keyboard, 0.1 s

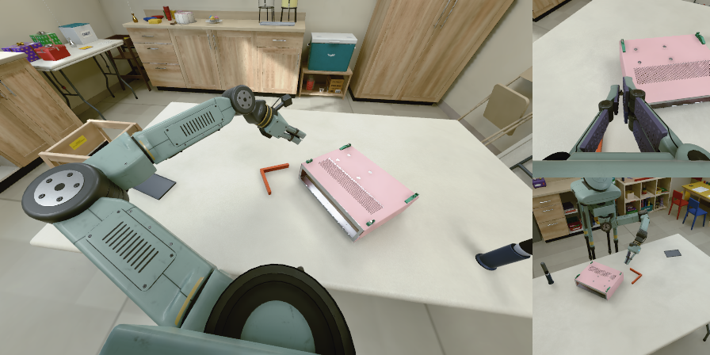R 108 366 510, 74 62 27, 34 0 -94, 5. Base. Camera 574, 0 75 66, 100 0 0

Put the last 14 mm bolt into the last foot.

> d16 r10 s8 k1 j3 x5
